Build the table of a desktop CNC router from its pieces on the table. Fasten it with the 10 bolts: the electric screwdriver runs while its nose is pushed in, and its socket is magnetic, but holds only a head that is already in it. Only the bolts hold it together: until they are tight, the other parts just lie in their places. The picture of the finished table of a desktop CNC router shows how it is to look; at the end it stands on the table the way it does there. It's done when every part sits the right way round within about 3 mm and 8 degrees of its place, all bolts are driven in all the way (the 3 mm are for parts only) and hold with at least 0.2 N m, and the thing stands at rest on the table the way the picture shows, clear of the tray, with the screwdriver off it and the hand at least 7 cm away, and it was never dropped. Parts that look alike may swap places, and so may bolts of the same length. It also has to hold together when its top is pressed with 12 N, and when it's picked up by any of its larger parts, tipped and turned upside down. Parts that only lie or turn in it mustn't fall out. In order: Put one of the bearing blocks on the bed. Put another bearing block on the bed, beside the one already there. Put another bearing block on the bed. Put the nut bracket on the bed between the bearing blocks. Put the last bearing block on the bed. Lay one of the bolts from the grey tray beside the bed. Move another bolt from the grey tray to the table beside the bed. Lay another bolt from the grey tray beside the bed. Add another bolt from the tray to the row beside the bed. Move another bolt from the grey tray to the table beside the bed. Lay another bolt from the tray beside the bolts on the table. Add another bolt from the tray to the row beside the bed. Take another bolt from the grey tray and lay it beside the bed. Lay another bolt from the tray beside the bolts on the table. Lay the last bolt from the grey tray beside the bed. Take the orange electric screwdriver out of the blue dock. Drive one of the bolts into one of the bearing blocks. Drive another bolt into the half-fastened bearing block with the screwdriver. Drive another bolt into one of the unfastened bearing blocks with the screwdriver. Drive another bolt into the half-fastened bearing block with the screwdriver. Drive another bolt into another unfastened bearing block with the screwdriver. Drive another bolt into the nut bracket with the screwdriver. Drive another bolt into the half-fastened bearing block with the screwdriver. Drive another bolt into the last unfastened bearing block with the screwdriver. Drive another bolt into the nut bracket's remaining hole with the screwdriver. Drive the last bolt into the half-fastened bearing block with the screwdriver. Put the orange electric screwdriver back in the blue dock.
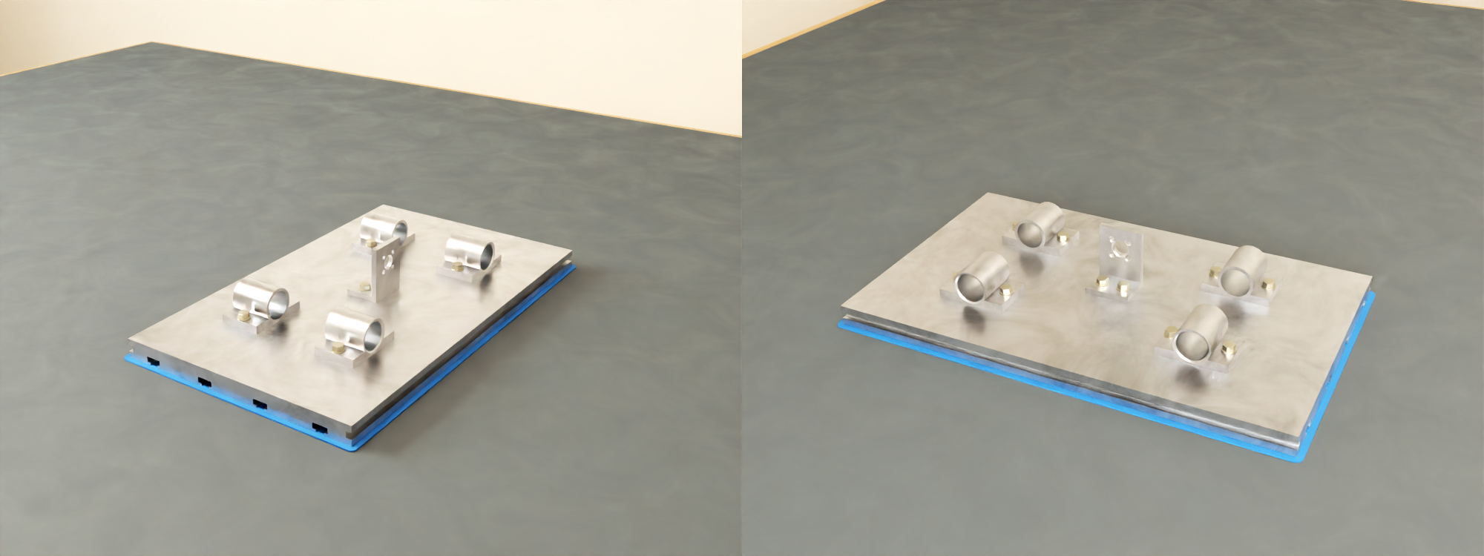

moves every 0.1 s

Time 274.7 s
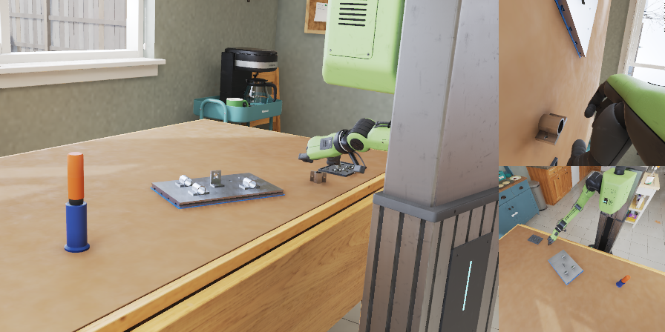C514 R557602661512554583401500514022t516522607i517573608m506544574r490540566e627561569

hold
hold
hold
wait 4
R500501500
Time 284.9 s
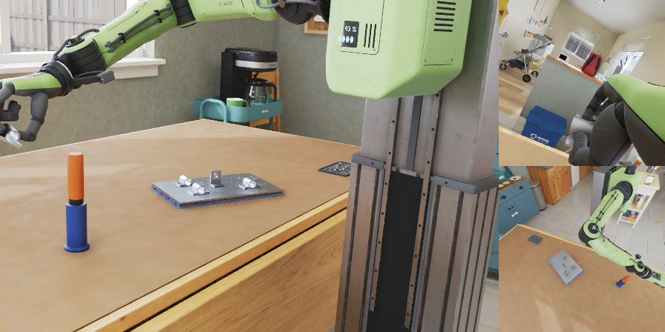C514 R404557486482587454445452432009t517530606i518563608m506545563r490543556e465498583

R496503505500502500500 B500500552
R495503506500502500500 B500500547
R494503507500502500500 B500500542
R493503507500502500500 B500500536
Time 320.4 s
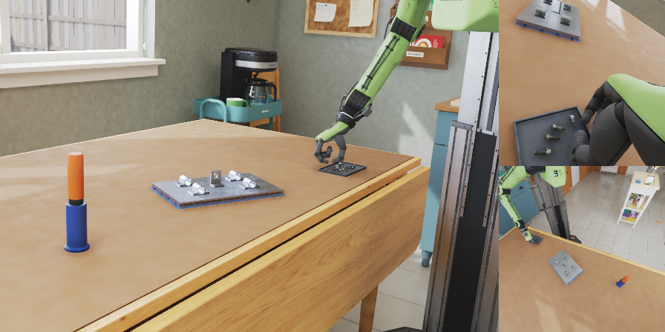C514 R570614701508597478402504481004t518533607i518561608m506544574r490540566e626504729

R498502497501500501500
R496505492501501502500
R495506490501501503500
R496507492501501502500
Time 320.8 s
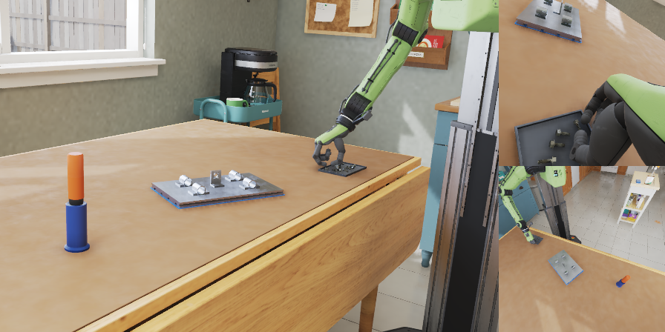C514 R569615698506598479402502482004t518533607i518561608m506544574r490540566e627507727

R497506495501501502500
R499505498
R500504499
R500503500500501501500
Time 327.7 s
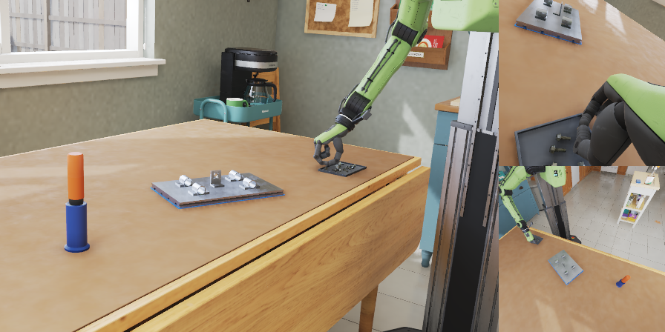C514 R568615697506597478402502482000t517541606i519552607m507545563r490543556e627507727

hold
hold
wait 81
R500496500
R500488500e500488500
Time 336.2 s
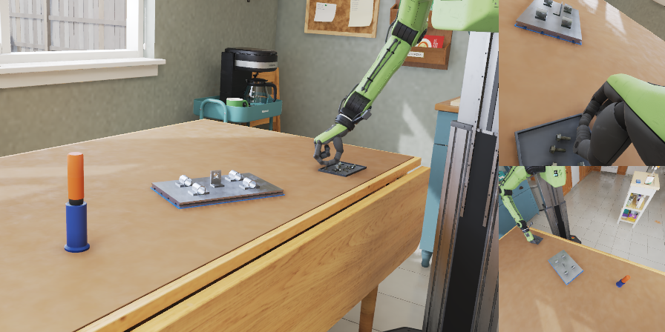C514 R568614697506597478402502482000t517541606i519552607m507545563r490543556e627507728

R500480500e501481498
R501475500e502476498
R501475499e502476498
R500479500e502480498
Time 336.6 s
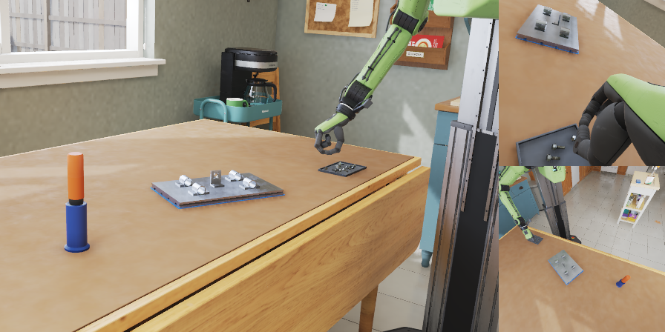C514 R568605697506597478402502482000t517541606i519552607m507545563r490543556e627497728

R500487500
hold
hold
hold
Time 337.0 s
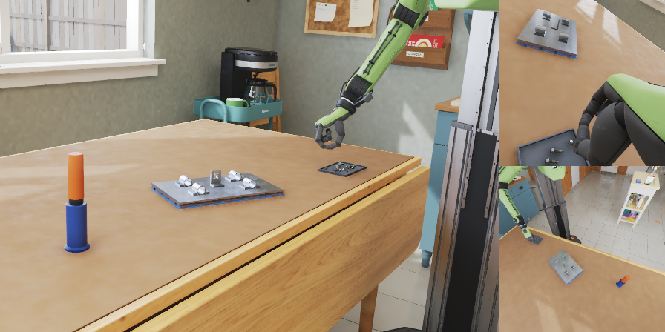C514 R568602697506597478402502482000t517541606i519552607m507545563r490543556e627494728

hold
hold
hold
R500497500e502498498
R500491500e502491498
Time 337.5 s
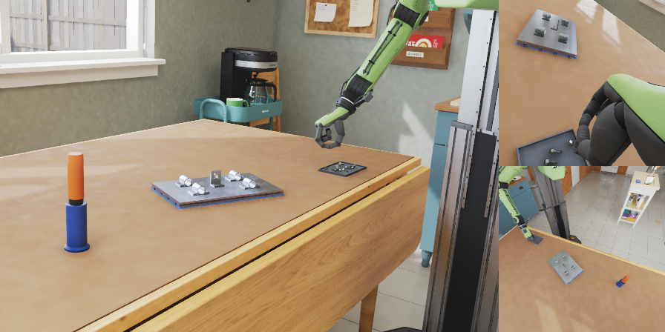C514 R568601697506597478402502482000t517541606i519552607m507545563r490543556e627494728

R501483500e501483499
R501477500e501477499
R501475500e501475499
R500478500e501478499
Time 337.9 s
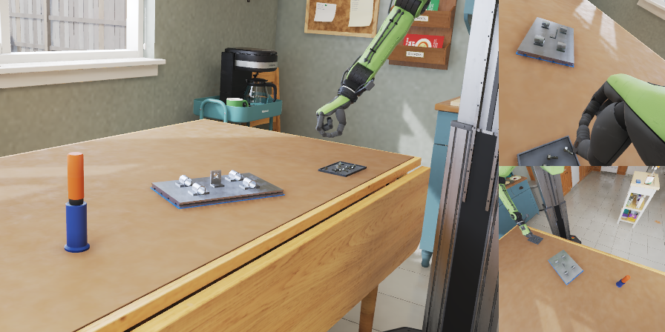C514 R568592697506597478402502482000t517541606i519552607m507545563r490543556e627485728

R500484500e501485498
hold
hold
hold
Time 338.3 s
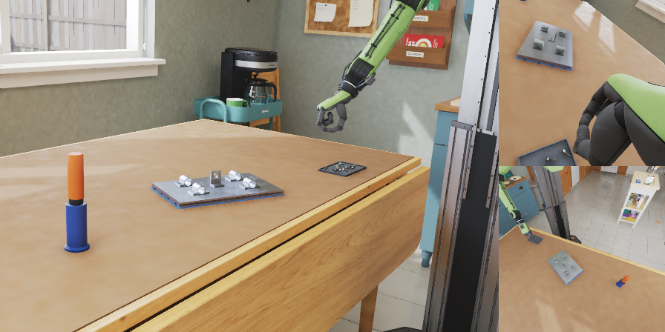C514 R568589697506597478402502482000t517541606i519552607m507545563r490543556e627481727

hold
hold
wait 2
R500498500
R499492500500499498500
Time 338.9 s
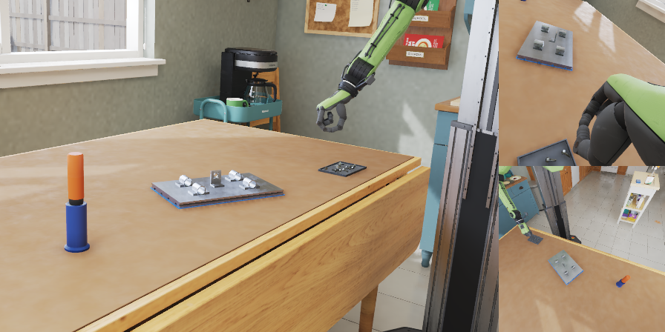C514 R568588697506597478402502482000t517541606i519552607m507545563r490543556e627481727

R499487500499499497500
R500491500499499498500
R500497500
hold
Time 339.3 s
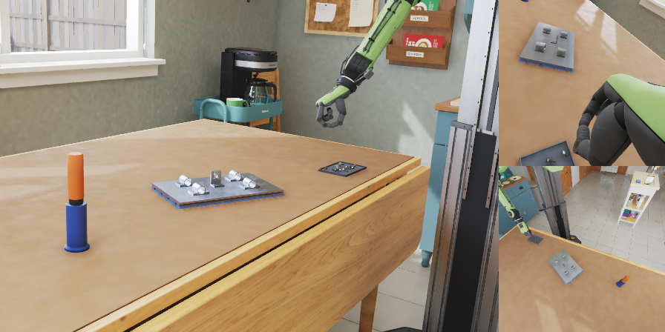C514 R568585697509597478402505481000t517541606i519552607m507545563r490543556e624477730

hold
hold
hold
hold
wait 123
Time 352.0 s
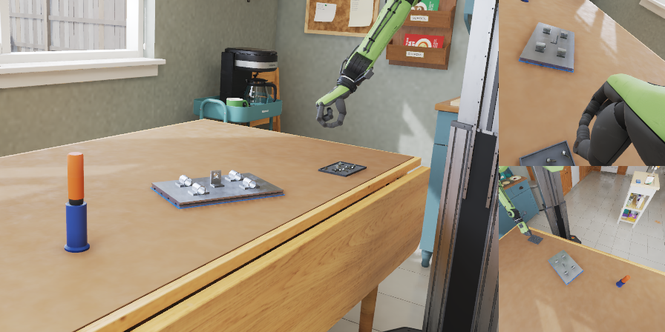C514 R568585697509597478402505481000t517541606i519552607m507545563r490543556e624477730

R503502503
R506505507
R510507513t501503498i500499499m500500502r500499501
R513509517t500500499i499501500m500499506r500498506
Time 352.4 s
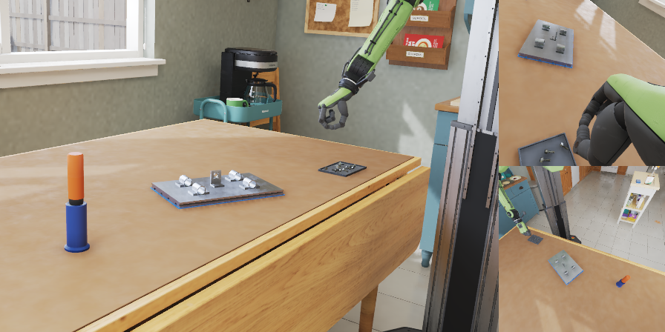C514 R571587702509597478402505481000t517541606i519552607m507545564r490543556e625477730

R518512520t500493501i499508501m500499510r500499507
R521514523500500501500i499508501r500498509
R526514526t500494501r500499505
R531514528500501501500t500497500m500500502r500499503
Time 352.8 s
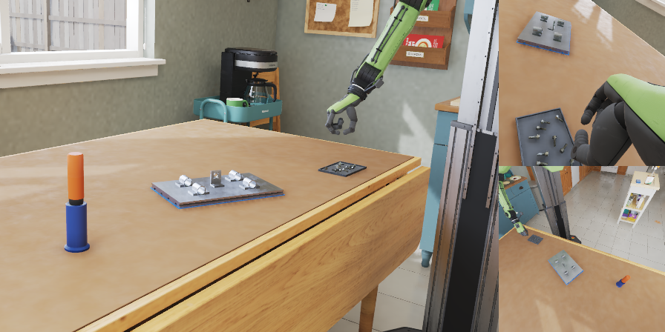C514 R580593712508597477402503481003t517534607i518560608m507544573r490541566e629480727

R536513528
R539510527500500501500
R540508525501500501500
R539506521
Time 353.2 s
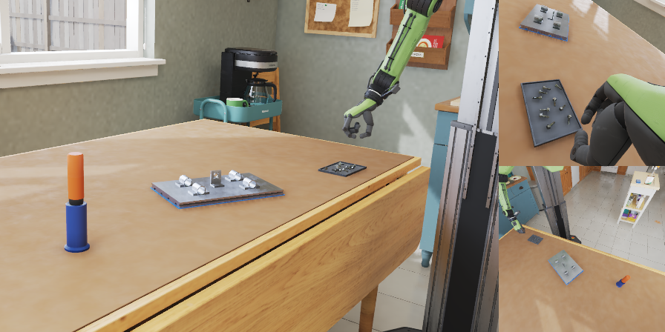C514 R596597724506597478402502481004t517533606i518560608m507544574r490541566e635484724

R537504516
R535502513500501501500
R531500510
R527499508
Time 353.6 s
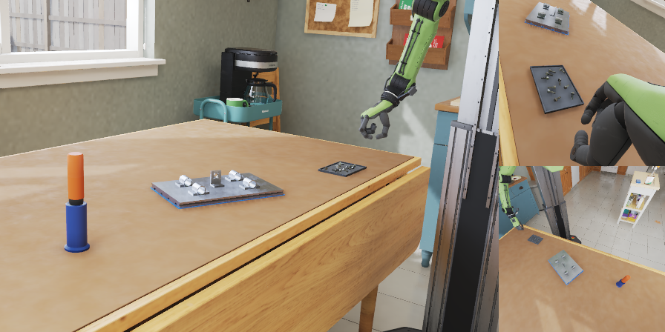C514 R611598730505597477402501482004t517533606i518561608m507544574r490541566e639487720

R524498507
R520498505
R513498503
hold
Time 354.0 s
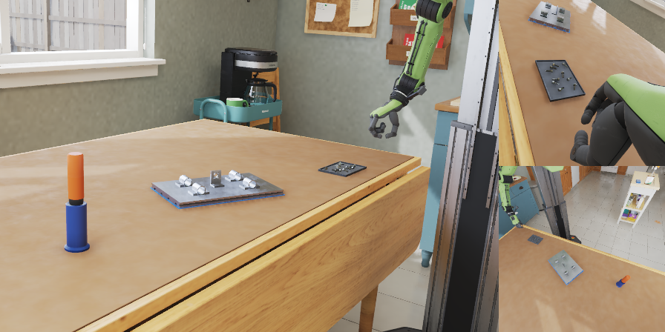C514 R618598733505597478402501482004t517533606i518561608m507544574r490541566e641488718

hold
hold
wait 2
R498500499 B500500507
R493499498500498501500 B500500519
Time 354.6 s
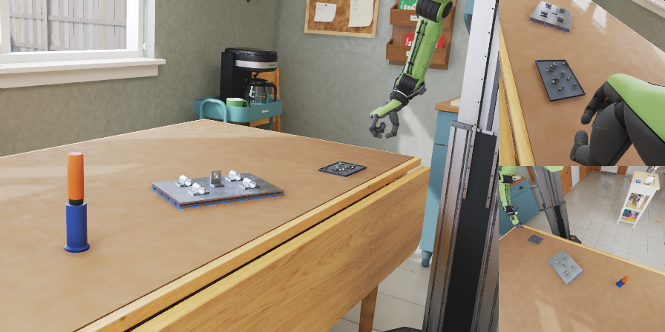C514 R617598732505597478402501482004t517533606i518561608m507544574r490541566e640488718

R485498495501496501500 B500500535
R479497493501495500500 B500500548
R477496491501495500500 B500500559
R481496490501496501500 B500500567
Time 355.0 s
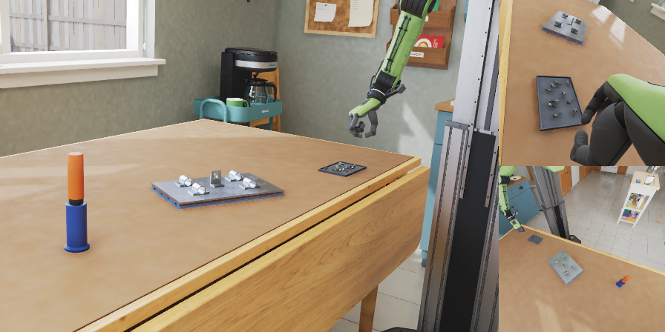C514 R599597726507598480406500466004t517533606i518561608m507544574r490541566e626485719

R485497490501496501500 B500500572
R490497492 B500500574
R494498496 B500500572
R499500499 B500500567
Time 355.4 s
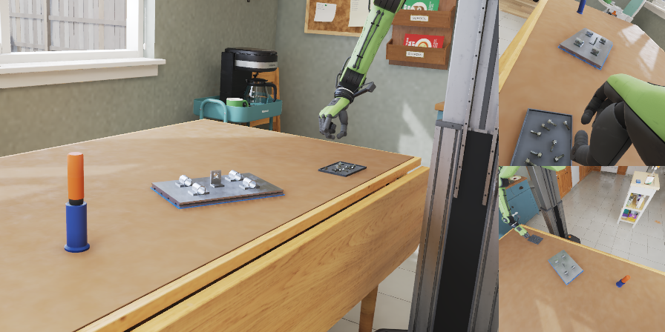C514 R574595708512598483418500443004t517533606i518561608m507544574r490541566e604483714

R504501503 B500500559
R508502507500502500500 B500500549
R511502511499503499500 B500500536
R513503514499504499500 B500500522
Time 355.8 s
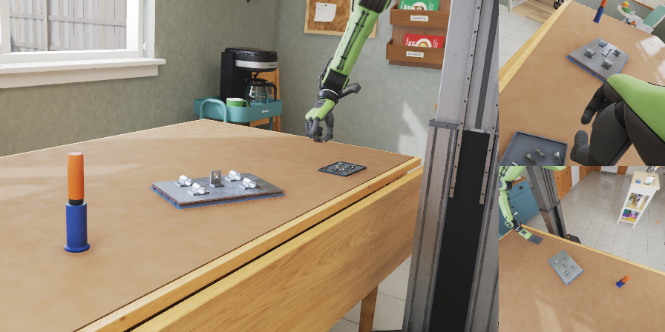C514 R563596697515598485428500431004t517533606i518561608m507544574r490541566e593484706

R515504518499505499500
R515503518499505499500
R513502514500504499500
R508502507
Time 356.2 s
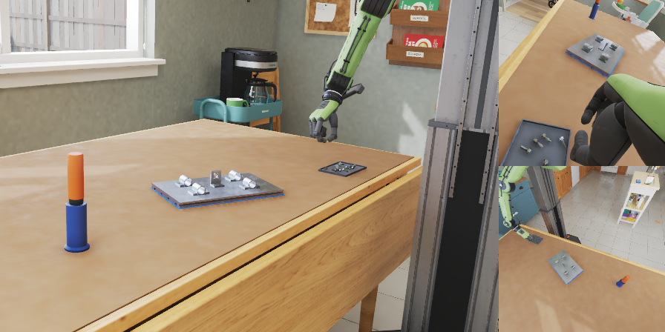C514 R567597703515597483424500435004t517533606i518561608m507544574r490541566e595487703

R503501503500501500500
hold
hold
hold
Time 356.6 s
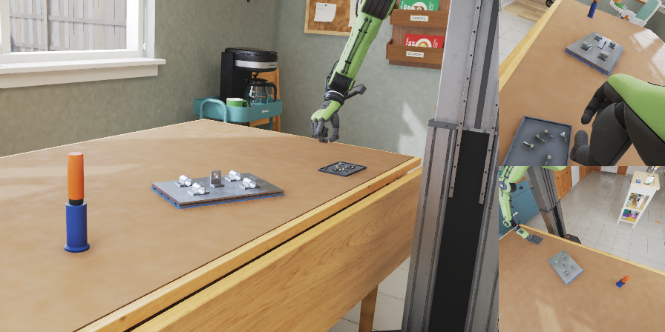C514 R568598704515597483424500436004t517533606i518561608m507544574r490541566e595488703

hold
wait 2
R500501500
R500505500e500506500
R500513499e500514500
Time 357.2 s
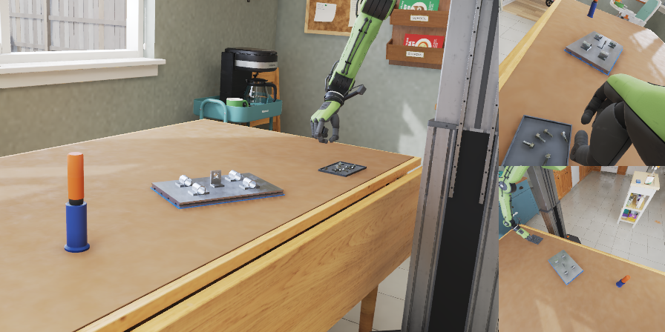C514 R568598704515597483424500436004t517533606i518561608m507544574r490541566e595489702

R500522500e500522500
R500526500e500527500
R500527501e500527501
R500525500e500525502
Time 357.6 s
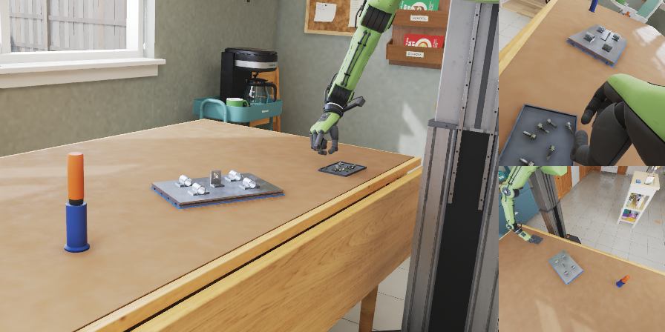C514 R568609704514598483423500436004t517533606i518561608m507544574r490541566e595499702

R500519500e499520503
R500511500
hold
hold
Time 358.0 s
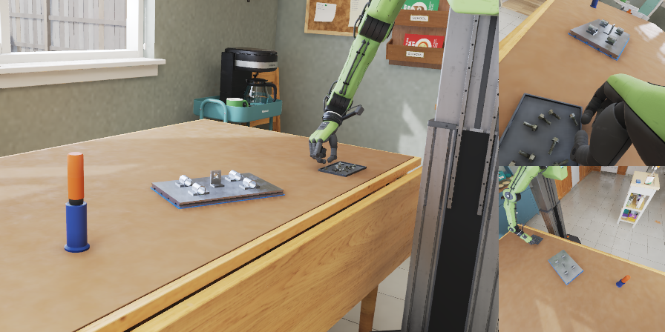C514 R568614704515597483423500436004t517533606i518561608m507544574r490541566e595504702

hold
hold
hold
hold
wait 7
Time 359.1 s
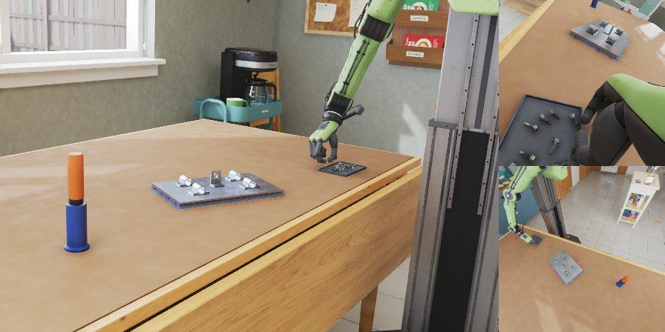C514 R568614703515597483423500436004t517533606i518561608m507544574r490541566e595504702

hold
R500501498
R499504493
R498507488500500500500
R498508489
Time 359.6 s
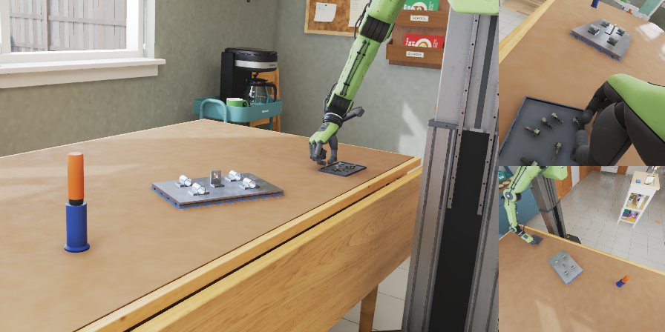C514 R568615701514597483423500436004t517533606i518561608m507544574r490541566e596505702

R499507492500500500500
R499505497501501501500
R500504499
R501503499
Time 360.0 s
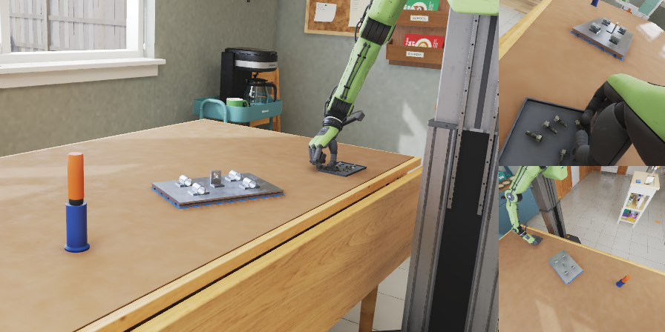C514 R567618699514598483423500436004t517533606i518560607m507544574r490541566e596507701

R501504500
R500504500501500500500i500500501
hold
Rt500501500i499502502
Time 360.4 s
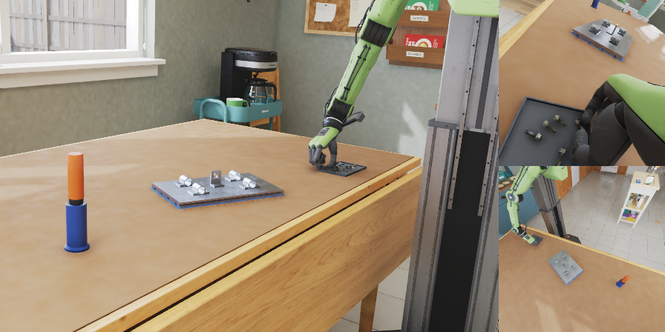C514 R567618699512598483423498436003t518534606i519560606m507544574r490541566e596508700

Rt500503499i500499500m500500499r500500499
Rt500505499i500498500m500500497r500500497
Rt500504499
R502502500m500500497r500500497
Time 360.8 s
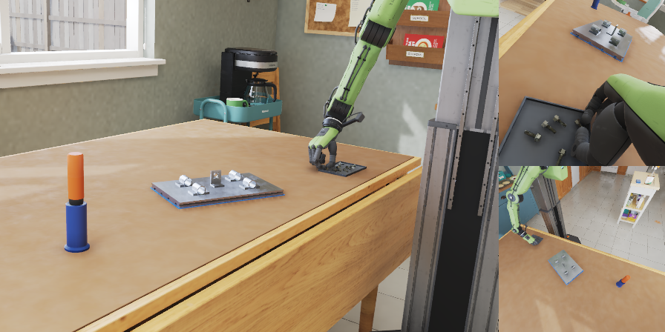C514 R567618699512598482423498436000t518538605i519559605m507544571r490541564e596509700

R503501500m500500497r500500497
R503500500m500500497
R503500500501501498500m500500497r500500497
R499501501499500500500t500501500i500498501m500500497r500501497
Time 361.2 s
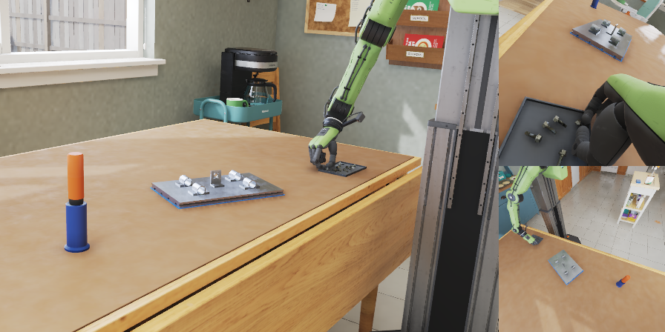C514 R567618699512598483423498436000t518538604i519559605m507544568r490541560e596508700

Rm500500497
Rt500502500m500500497r500501497
Ri500498501m500500497r500501498
Ri500498500m500501498
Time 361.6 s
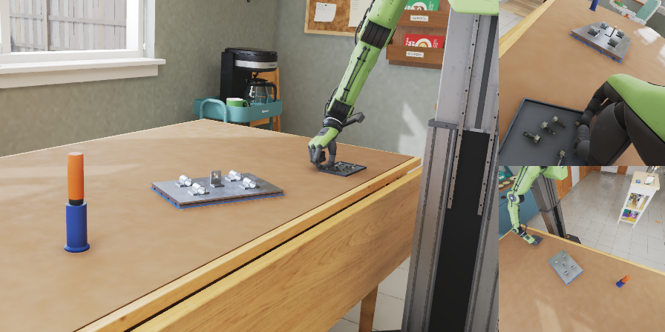C514 R566618699511598482423497436000t518540604i519557606m507544564r490542557e595509699

R501501501501500499500t500501500r500501499
Rt500502500i500498500
hold
hold
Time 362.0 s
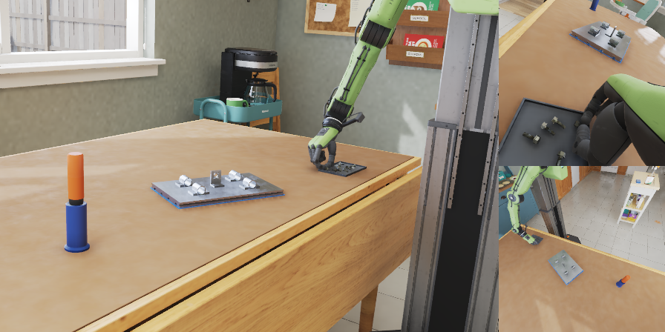C514 R566618698511598482423497436000t518541605i519556606m507545563r490543556e595509699

Rt500502499i500497500
hold
hold
hold
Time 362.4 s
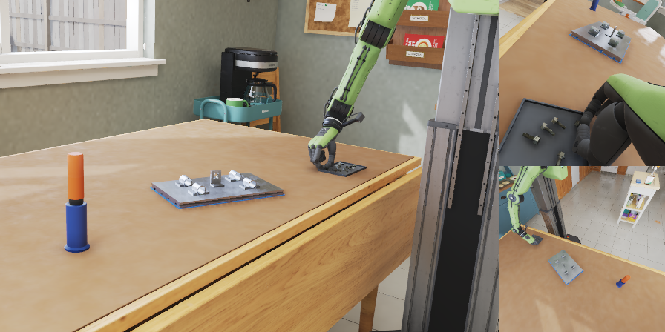C514 R566618698511598482423497436000t518541605i519556606m507545563r490543556e595509699

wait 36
R501501503501500499500
R501497505501499498500
R501493507502498497500
R501490509502498497500i501497498
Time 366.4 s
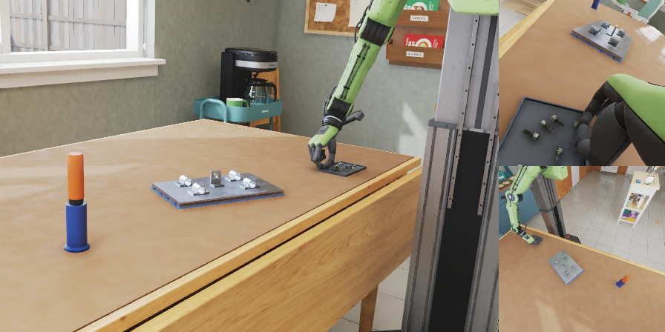C514 R566617700513598484424499435000t518541605i519555607m507545563r490543556e595506701

R501490509502498498500t500502499i501497498
R502494506
R501498502
hold
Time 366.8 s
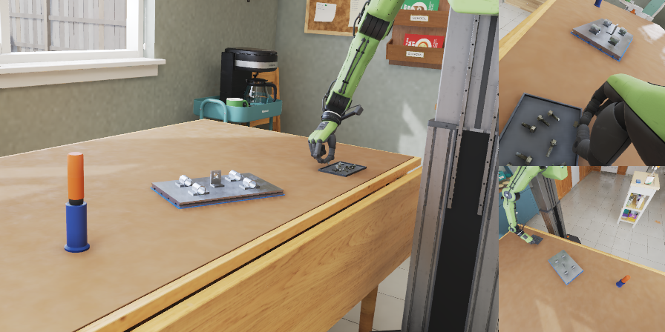C514 R567614703515598486425501434000t518541605i519555606m507545563r490543556e595503703

R500500499500500499500
hold
hold
hold
hold
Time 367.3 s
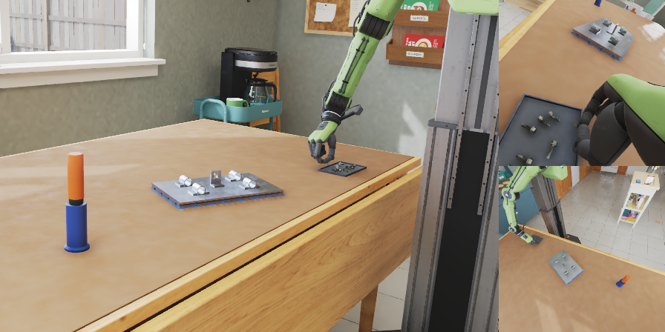C514 R567614703515598486425502434000t518541605i519555606m507545563r490543556e595503703

Rt500502500i500498499
Rt500501500i500499500
Rt500499500i500501500
R500500500t500497500i500503500
